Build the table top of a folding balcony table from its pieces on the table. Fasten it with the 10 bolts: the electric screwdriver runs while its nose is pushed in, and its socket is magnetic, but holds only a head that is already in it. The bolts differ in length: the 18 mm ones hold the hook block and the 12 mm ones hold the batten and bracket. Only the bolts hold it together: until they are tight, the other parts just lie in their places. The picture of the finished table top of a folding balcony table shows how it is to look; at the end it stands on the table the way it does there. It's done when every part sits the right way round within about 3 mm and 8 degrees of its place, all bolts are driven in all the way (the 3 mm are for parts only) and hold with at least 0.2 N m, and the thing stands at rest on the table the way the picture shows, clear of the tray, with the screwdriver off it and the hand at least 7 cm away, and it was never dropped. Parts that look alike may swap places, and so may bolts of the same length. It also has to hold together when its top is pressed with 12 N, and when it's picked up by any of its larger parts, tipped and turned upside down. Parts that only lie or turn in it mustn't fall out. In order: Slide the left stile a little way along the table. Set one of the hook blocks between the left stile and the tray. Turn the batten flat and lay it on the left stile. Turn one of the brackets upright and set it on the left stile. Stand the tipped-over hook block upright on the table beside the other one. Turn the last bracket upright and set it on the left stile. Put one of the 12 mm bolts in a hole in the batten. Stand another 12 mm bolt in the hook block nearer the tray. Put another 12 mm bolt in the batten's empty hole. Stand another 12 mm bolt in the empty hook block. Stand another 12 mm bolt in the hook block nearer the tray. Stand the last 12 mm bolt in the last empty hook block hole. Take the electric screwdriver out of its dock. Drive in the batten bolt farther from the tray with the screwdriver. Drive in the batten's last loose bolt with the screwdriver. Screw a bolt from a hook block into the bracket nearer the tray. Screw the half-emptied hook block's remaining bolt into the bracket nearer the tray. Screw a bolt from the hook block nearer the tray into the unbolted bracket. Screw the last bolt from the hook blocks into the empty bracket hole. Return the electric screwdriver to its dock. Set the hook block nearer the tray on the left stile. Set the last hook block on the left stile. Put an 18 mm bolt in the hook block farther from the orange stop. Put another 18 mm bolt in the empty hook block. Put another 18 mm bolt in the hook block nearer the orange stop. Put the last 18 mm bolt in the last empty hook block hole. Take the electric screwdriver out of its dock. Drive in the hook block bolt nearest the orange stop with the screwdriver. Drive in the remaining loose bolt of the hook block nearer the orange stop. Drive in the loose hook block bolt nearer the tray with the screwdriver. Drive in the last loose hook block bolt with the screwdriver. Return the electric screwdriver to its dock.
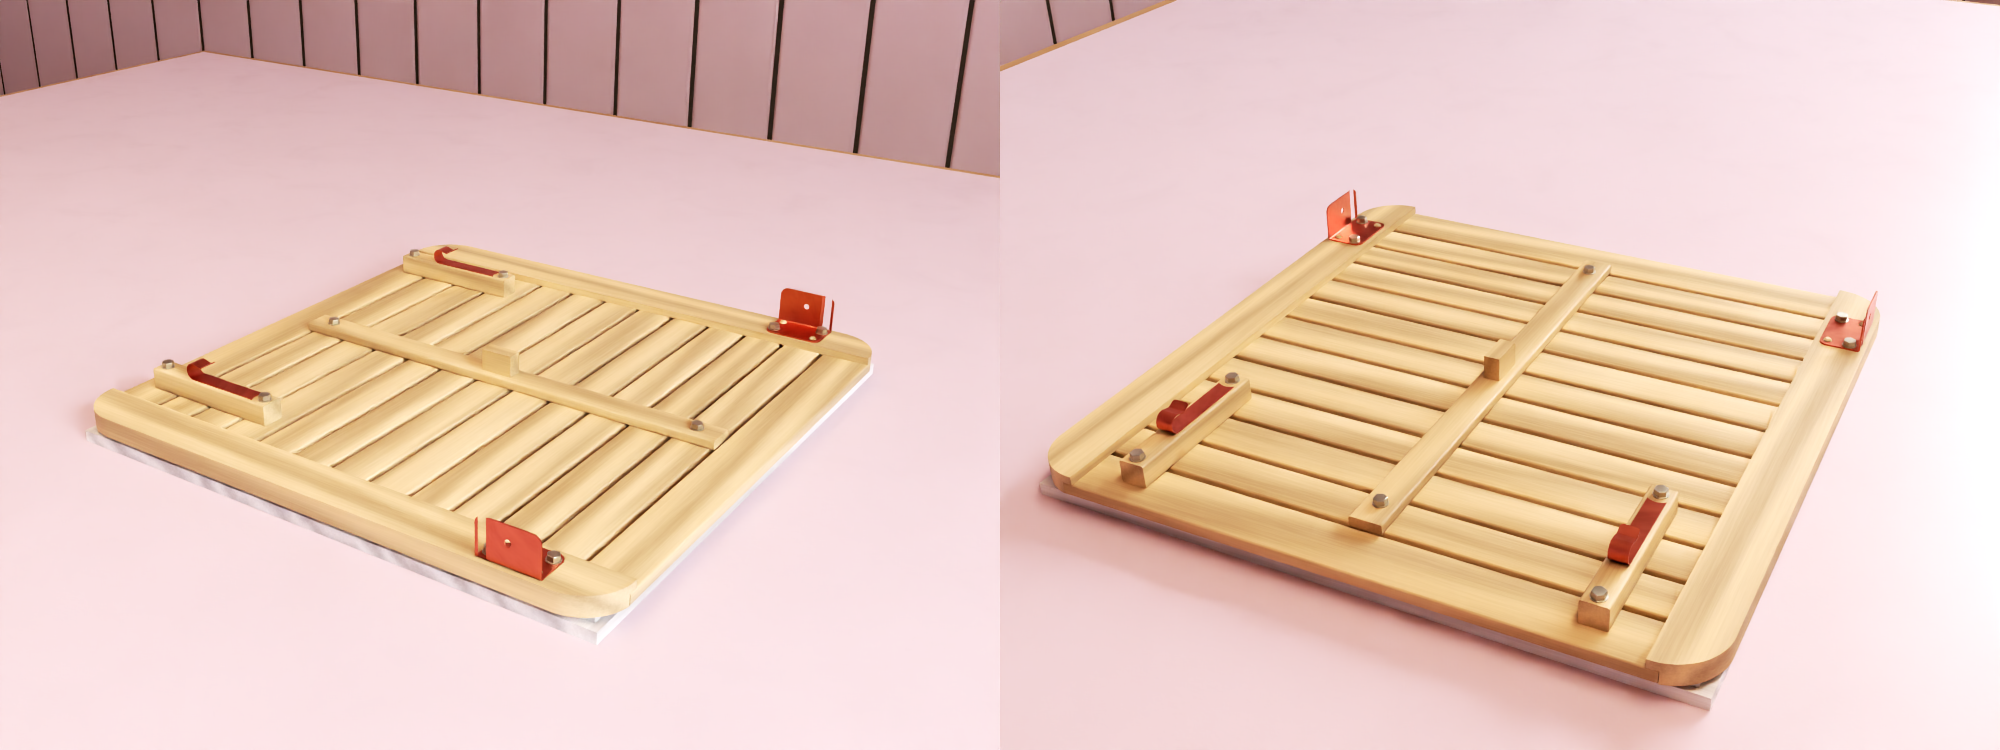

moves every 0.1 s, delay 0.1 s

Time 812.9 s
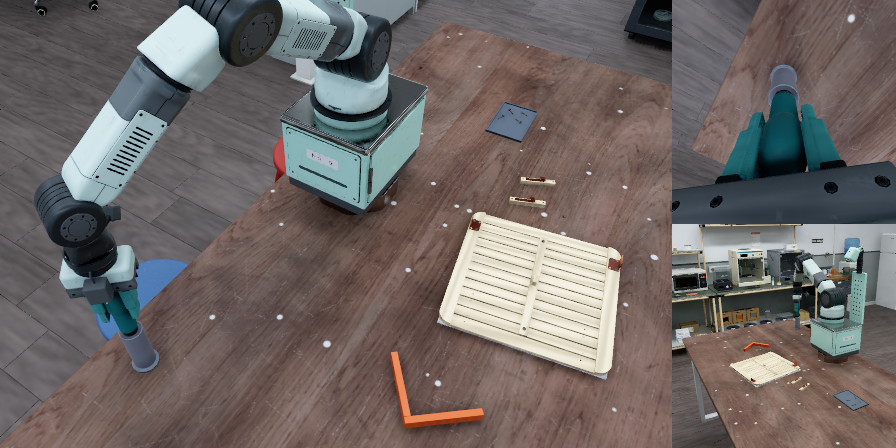C546 R415684380500600500598500518034e468579422

R500499500
hold
hold
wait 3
R500500500500500500522
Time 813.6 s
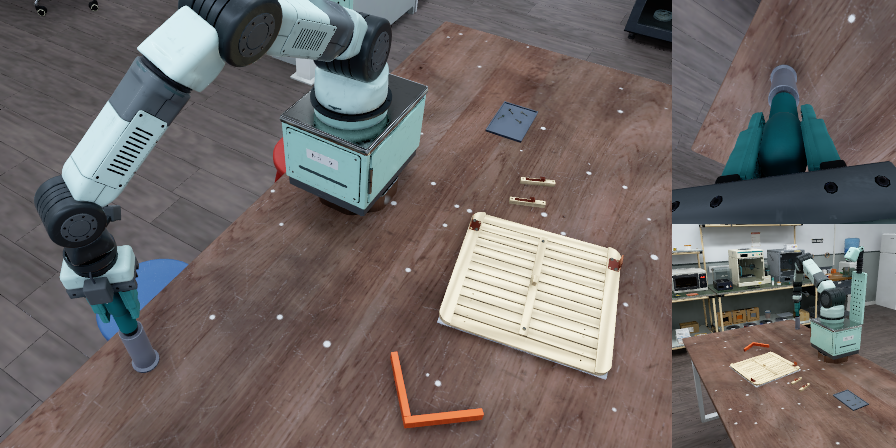C546 R415684380500600500598500518034e468579422

hold
hold
hold
hold
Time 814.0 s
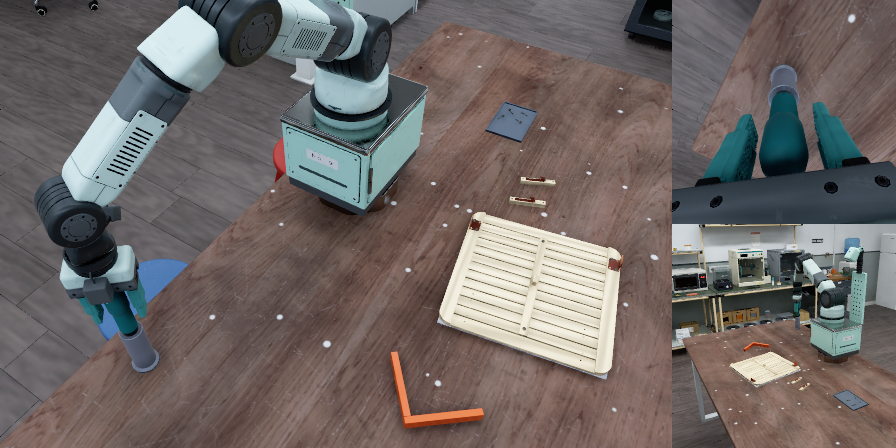C546 R415684380500600500598500518056e468579422

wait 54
R500499500
R500490500
R500478500
R503465499
R508456497
